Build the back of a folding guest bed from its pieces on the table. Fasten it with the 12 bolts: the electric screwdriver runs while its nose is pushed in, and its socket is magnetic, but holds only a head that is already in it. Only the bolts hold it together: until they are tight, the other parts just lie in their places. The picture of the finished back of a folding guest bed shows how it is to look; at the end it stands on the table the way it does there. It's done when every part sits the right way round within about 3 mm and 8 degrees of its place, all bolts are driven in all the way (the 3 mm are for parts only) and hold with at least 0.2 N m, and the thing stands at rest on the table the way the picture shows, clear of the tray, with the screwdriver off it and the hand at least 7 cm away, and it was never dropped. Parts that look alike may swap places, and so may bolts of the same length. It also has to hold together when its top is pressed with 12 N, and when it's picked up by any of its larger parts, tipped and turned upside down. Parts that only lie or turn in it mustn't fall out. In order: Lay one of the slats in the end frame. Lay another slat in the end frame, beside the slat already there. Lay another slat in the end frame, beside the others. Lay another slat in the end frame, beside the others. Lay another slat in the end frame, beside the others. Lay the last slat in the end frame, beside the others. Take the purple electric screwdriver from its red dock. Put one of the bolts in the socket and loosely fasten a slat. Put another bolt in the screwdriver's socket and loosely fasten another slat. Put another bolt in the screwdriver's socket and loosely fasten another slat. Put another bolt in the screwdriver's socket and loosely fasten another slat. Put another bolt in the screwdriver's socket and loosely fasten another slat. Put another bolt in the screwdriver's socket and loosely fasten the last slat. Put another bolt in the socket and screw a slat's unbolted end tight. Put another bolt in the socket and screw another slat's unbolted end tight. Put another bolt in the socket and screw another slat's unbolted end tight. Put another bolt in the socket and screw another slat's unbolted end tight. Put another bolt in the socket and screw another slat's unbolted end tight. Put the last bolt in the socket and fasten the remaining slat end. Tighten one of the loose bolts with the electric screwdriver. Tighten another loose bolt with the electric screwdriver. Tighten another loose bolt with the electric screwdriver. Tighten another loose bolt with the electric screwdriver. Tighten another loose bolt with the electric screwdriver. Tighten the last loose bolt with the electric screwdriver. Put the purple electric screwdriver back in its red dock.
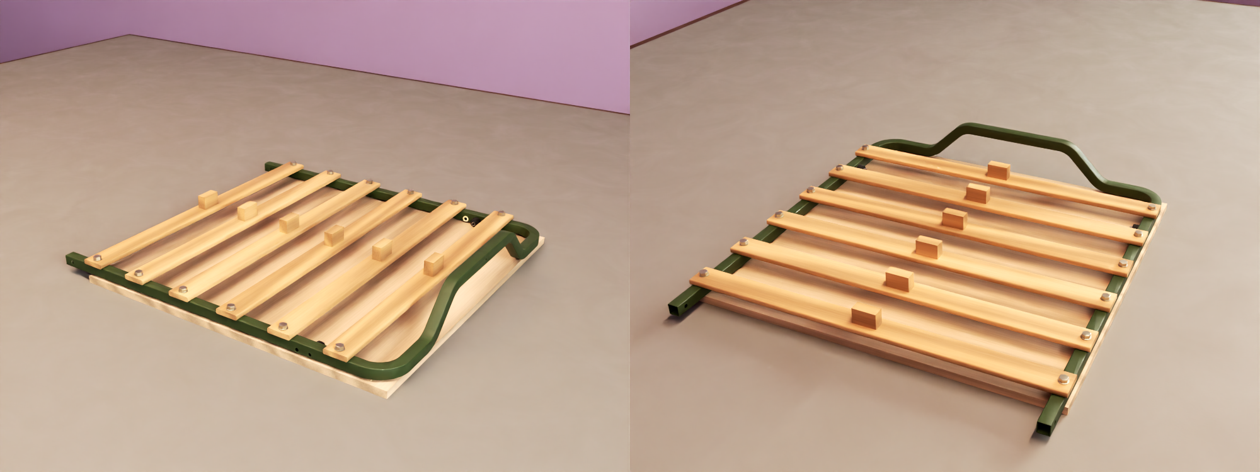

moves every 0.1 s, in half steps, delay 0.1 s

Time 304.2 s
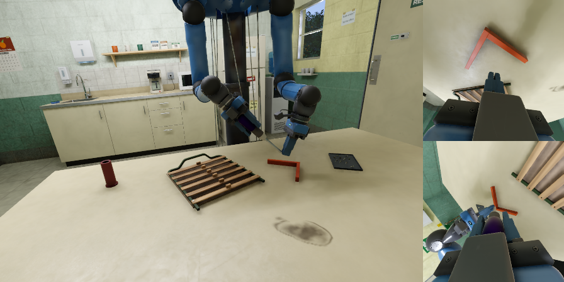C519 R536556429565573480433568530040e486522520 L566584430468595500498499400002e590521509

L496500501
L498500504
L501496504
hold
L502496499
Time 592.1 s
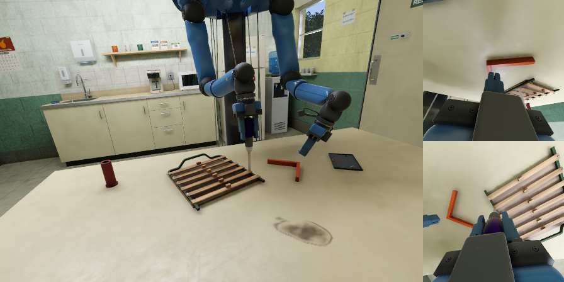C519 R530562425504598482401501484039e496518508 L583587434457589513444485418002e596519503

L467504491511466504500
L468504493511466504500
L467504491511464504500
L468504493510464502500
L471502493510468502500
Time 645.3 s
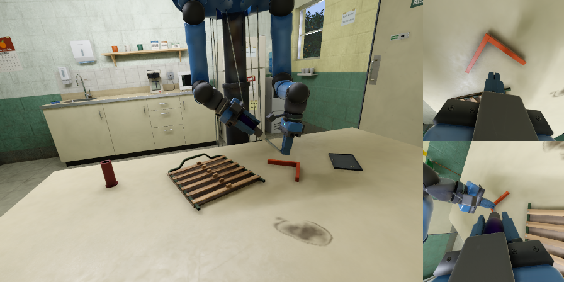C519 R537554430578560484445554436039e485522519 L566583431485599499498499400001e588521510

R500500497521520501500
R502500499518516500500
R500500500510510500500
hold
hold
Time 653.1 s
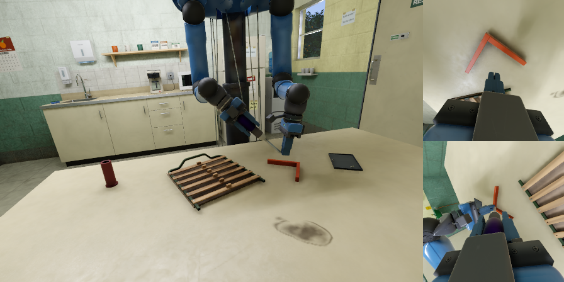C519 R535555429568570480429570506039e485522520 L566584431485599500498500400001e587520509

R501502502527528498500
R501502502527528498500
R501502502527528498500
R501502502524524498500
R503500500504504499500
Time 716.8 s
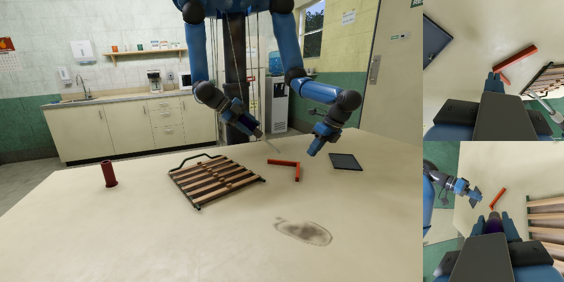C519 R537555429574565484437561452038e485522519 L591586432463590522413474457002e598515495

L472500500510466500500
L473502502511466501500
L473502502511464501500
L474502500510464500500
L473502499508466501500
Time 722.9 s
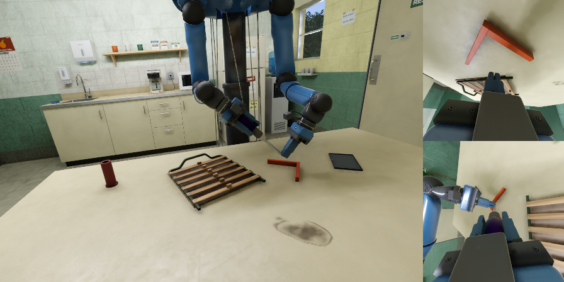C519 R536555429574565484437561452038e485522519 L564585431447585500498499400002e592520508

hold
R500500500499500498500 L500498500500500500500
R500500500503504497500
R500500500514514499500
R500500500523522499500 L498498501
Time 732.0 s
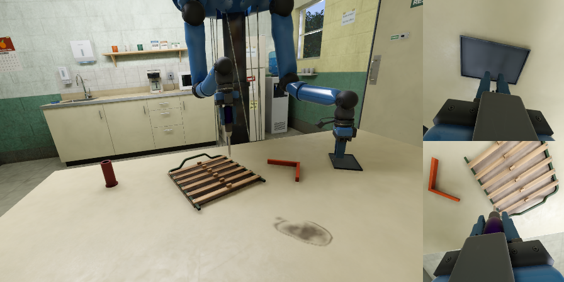C519 R514555455502599484401500485038e484523534 L626596441501600499465500406018e598521514

hold
hold
hold
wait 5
R500500503 L498504501
R501504507 L491518505
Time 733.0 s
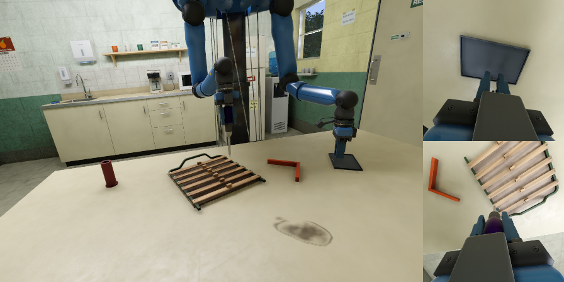C519 R514555455502599484401500485038e484523534 L626596441501600499465500406018e598521514

R502508509 L488526507
R501508504 L493526504
R500506503 L498518501
R500504500 L500508500
R500502500 L500502500498502501482
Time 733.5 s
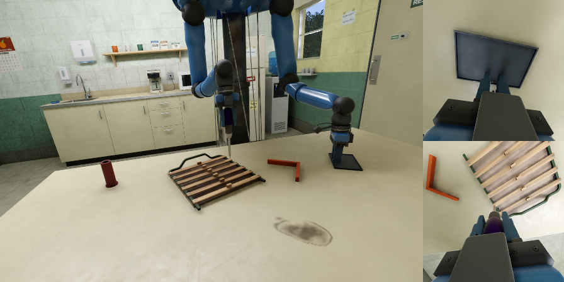C519 R514557456502599484401500485038e483523536 L625601442501600500465500406018e598521514

R500502500
R501502502 L501500502500500500500
hold
R500500500
R500500500
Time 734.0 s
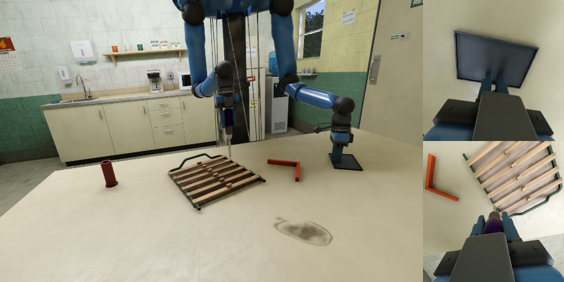C519 R514558456502599484401500485038e483523537 L625601442500600499464499407013e598521514

R501500502
R501500502
hold
hold
R500498500
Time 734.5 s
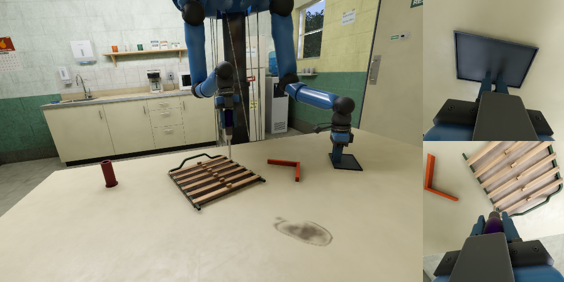C519 R514559456502599484401499485038e483523537 L625601442500600499464499407013e598521514

hold
hold
hold
hold
hold
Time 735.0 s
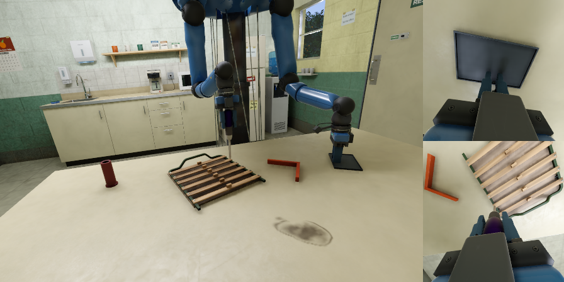C519 R514559456502599484401500485038e483523537 L625601442500600499464499407013e598521514

R500500500
R498504501
R498504501
hold
R500500500
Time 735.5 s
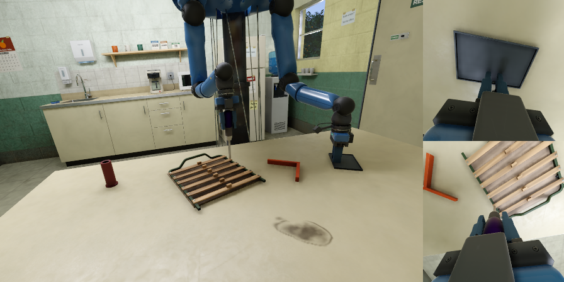C519 R514560456502599485401500485038e483523537 L625601442500600499464499407013e598521514

hold
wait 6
R500498497
hold
R502498496
hold
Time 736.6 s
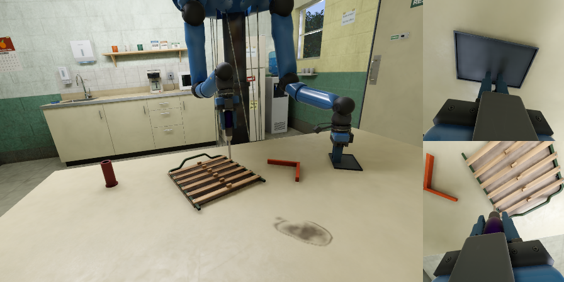C519 R514560456502599485401500485038e483523537 L625601442500600499464499407013e598521514

R500498497
R500498497
hold
hold
R498500501
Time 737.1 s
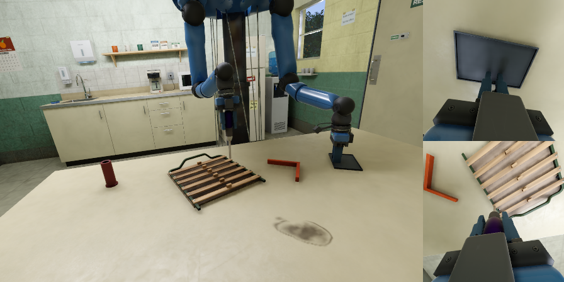C519 R514560455502599485401500485038e483523536 L625601442500600499464499407013e598521514

hold
hold
hold
R500500500
hold
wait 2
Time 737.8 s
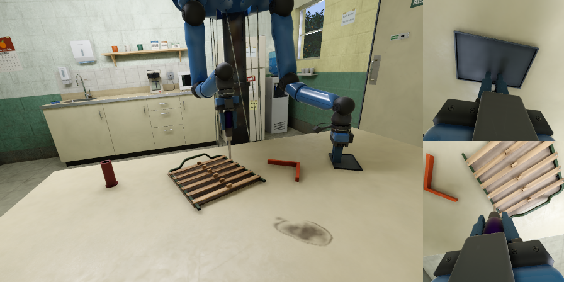C519 R514560456502599485401500485038e483523536 L625601442500600499464499407013e598521514

hold
hold
hold
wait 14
L502498499
R500502500 L512488495
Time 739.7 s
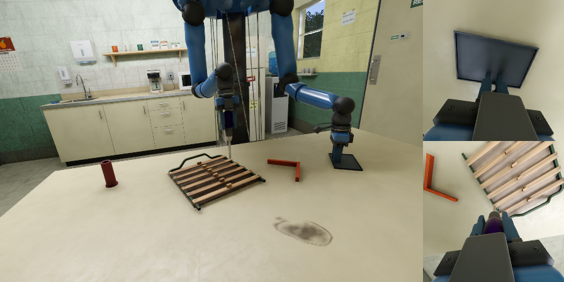C519 R514560456502599485401500485038e483523536 L625601442500600499464499407013e598521514

R500506500 L521484493
R500508500 L519498495
R500508500 L513512497
R500508500
R498510501 L500502500500500500514
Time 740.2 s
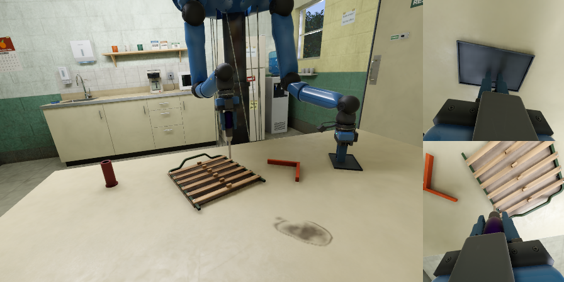C519 R514561456502599485401500485038e483523536 L629601441500600499464499407013e599521512

R498510501 L499500498500500500506
R499510498
R499510498
L500500500
hold
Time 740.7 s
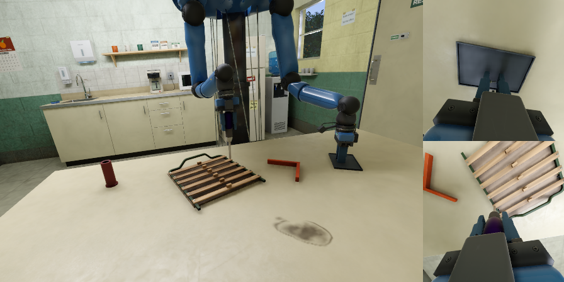C519 R514561456502599485401500485038e483523536 L629601441500600499464499407019e600521512

R498512501
hold
R498512501 L499494498
L500480497500504500500
L500470497500512500503
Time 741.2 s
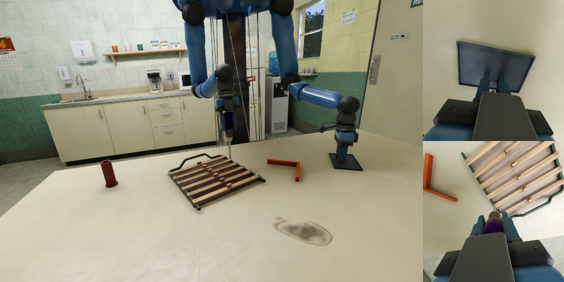C519 R514561456502599484401500485038e483523537 L629601441500600499464499407019e599521512

L497476497499522498500
L496484495499532498496
L496484495500536500500
L496484495500536500492
L496484495500538500500
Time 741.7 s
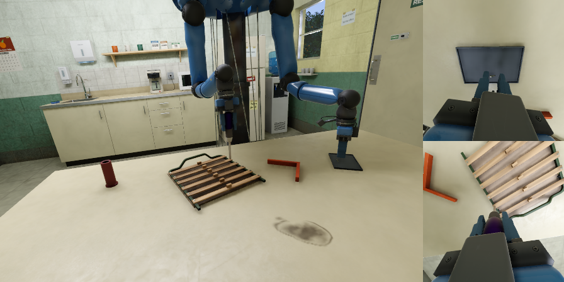C519 R514562456502599484401500485038e483523537 L628594440501600498444499417022e599521514

L496484495500538500491
L498486494499536498500
L498490494499536498500
L496494495500538500500
L496496495500538500497
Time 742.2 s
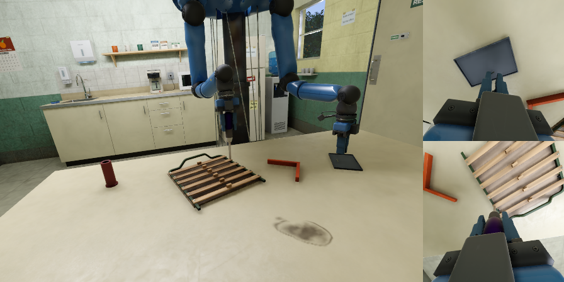C519 R514562456502599484401500485038e483523537 L628591439501600497418499442012e598521514

L496498495500536500507
L496502495500536500500
L496506495499536498500
L496508495497538500500
L496510495500538500500
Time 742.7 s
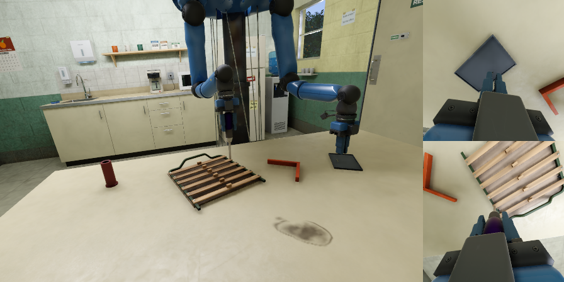C519 R514562456502599485401500485038e483523537 L627591438500600497403500475009e598521514

L497512497500536500503
L496514495499536498503
L495514497499536498496
L496512495500534500500
L497510497500530500500
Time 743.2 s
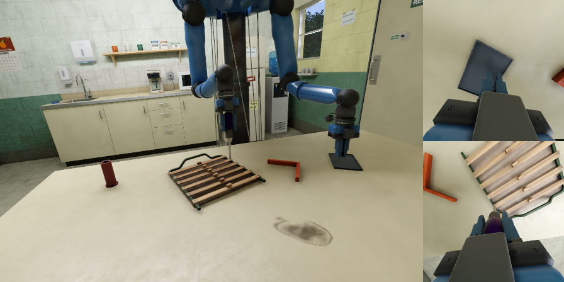C519 R514562456502599484401500485038e483523537 L626594437500600496401500510007e598521513

L499506498500522500500
L499502498500514500500
hold
hold
hold
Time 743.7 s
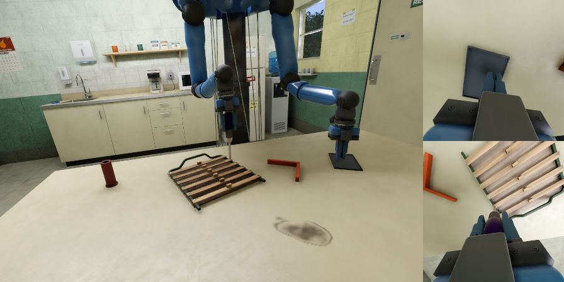C519 R514562456502599484401500485038e483523537 L625596437499600496404500528007e599521512

hold
R499502498
R499500498
R499498498
R500498500
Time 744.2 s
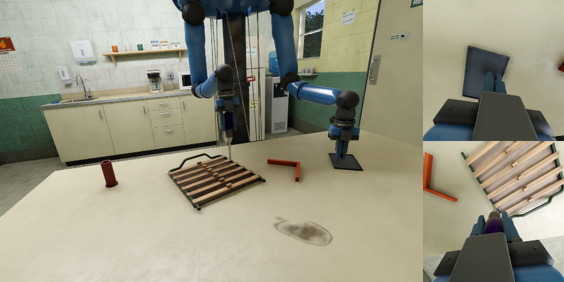C519 R514562456502599485401500485038e483523537 L625596437499600496404500528007e599521512

hold
hold
hold
hold
hold
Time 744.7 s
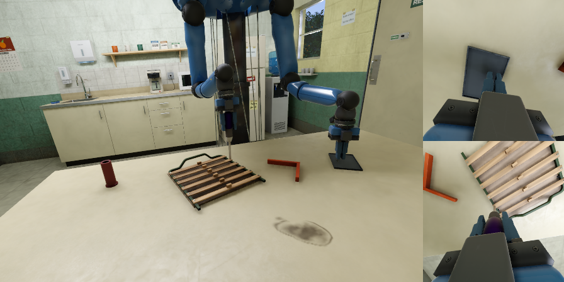C519 R514561456502599485401500485038e483523537 L625595437499600496404500528007e599521512

hold
hold
hold
R499500498
hold
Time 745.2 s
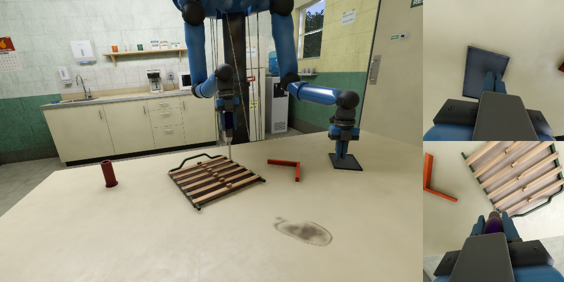C519 R514561456502599485401500485038e483523537 L625596437499600496404500528007e599521512

R493500498499500496500
R486500499500500490500
R480500498499500486500
R477502498500500482500
R475502498501500479500
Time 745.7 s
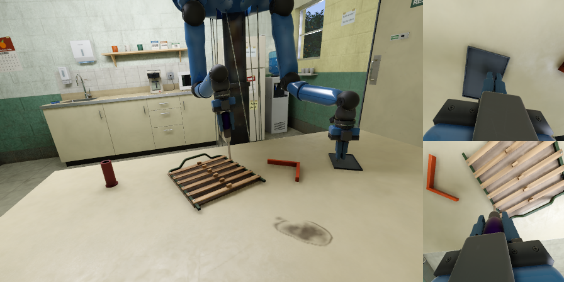C519 R511561455510598485401508485038e483523539 L625596437499600496404500528007e599521512

R470504499501500476500
R469508500502500475500
R467508501504500473500
R469510500504500473500
R476510499504500476500
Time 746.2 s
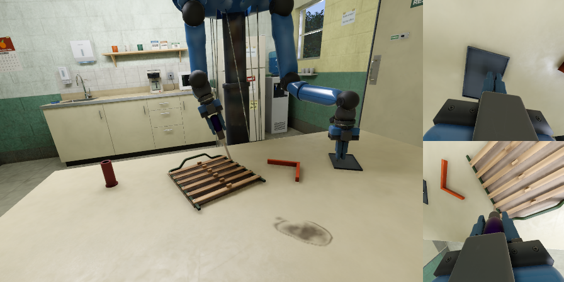C519 R503563455534593487406532485038e484523541 L625596436499600496404500528007e599521512

R486504499503500487500
R497498500
R500494500
R499490498
R496486498
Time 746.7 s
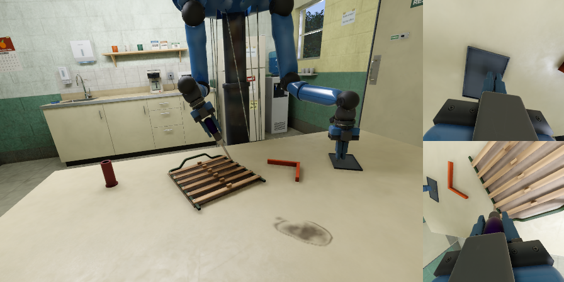C519 R499564454543589489410542486038e484523539 L625596436499600496404500528007e599521512

R492484496
R491482495
R491480495
R495486497
hold
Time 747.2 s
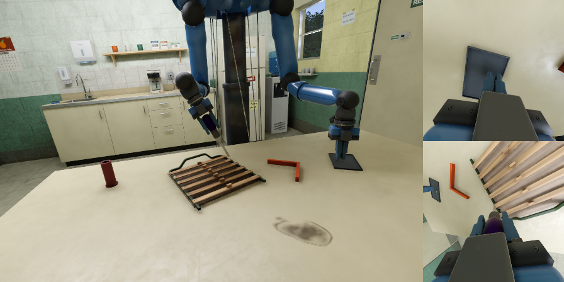C519 R497560453543589489410542486038e484523537 L625596436499600496404500528007e599521512

hold
hold
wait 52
R502496499 L500502503
R514496491496496495500 L501514507
R532496482495494491500 L503526513
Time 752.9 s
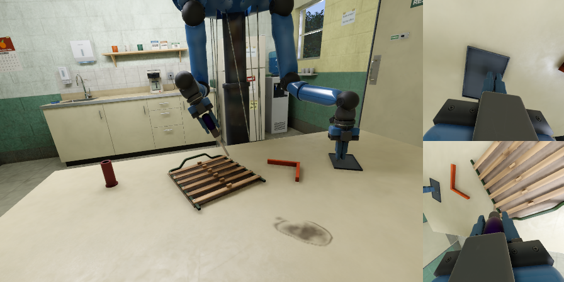C519 R498559452544589489410542485038e484523537 L625596437499600496404500528007e599521512

R550492469491490486500 L503528510
R564490458486488483500 L503522503
R573488450485486481500 L502512499
R578486446483484480500 L500504500498500501493
R579488448482484478500
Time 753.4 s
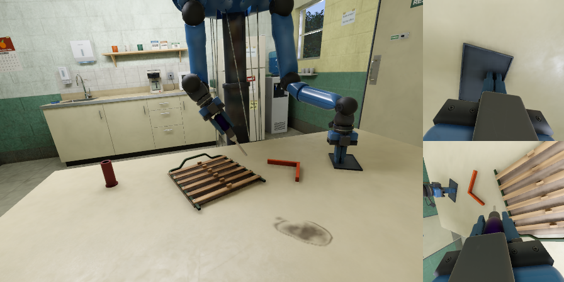C519 R514557442558581486420552471038e483523531 L626601438499600496404500528007e599521512

R577490452482486478500
R571488457485486481500
R562488462487488485500
R547490472491492486500
R530494480492494491500
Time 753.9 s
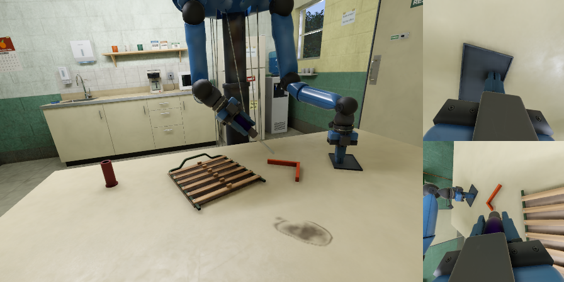C519 R534555431572567484434560454038e485522521 L626601438499600496404500528002e599521512

R514496489
R505496496499498498500
hold
hold
hold
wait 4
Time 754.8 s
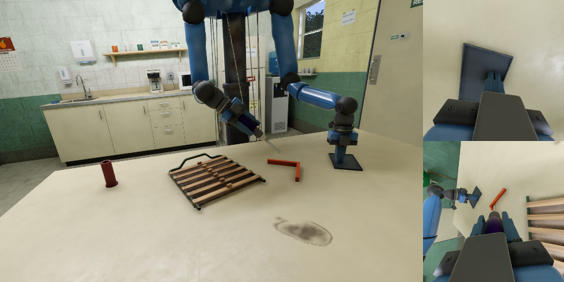C519 R537555429575565485437561451038e485522518 L626601438499600496404500528002e599521512

hold
L500500500
L498484501500498500500
L493466501503494500500
L480466498505482503500
L467476498509472505500
L463482499511468507500
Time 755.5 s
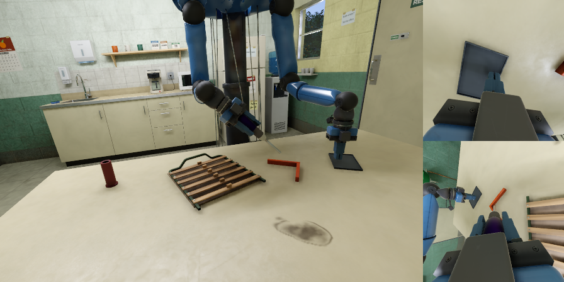C519 R537555429575565485437561451038e485522518 L623596438497600498402498518002e598521513

L462484498510466510500
L462482498510466510500
L462480498512466508500
L460480499512464508500
L460484499512466508500
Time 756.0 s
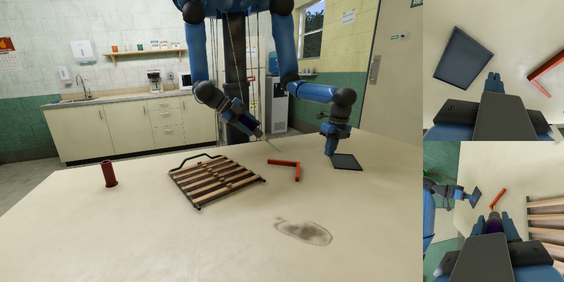C519 R537555429575565485437561451038e485522518 L612591437489599506402490485002e598520510

L461484496509466508500
L462486495509466508500
L461488496512466508500
L461490496512466508500
L461492496510466510500
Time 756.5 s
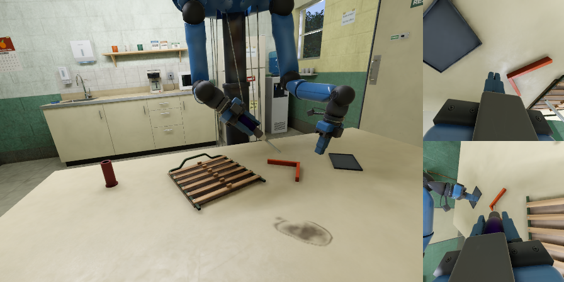C519 R537555429575565485437561451038e485522518 L601587436478597511413486453002e597520507

L461494496509466508500
L461494496511466507500
L461496496512464508500
L462500495510464510500
L461502493509466508500
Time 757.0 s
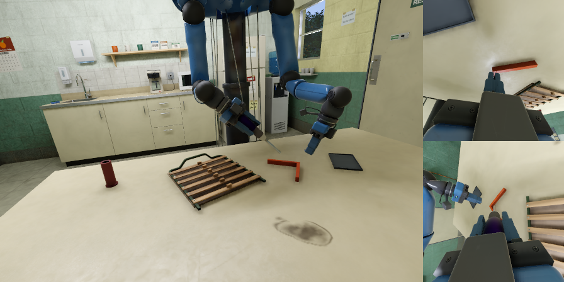C519 R537555429575565485437561451038e485522518 L590586434467594512435486425002e596519505

L461502493509466508500
L462502495510466510500
L462504495512466508500
L462504495511466507500
L462504495509466508500
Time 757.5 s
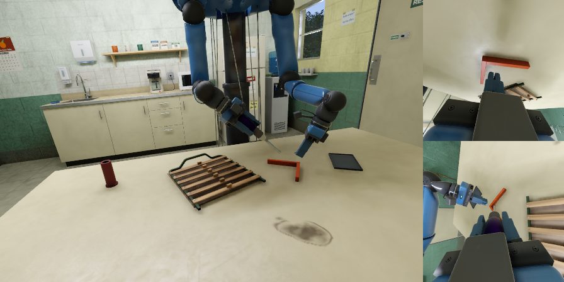C519 R537555429575565485437561451038e485522518 L579587432456589508464491407002e595519505

L462504495509466508500
L464504494509468508500
L468504495508472506500
L475502498507478505500
L483500498505486503500
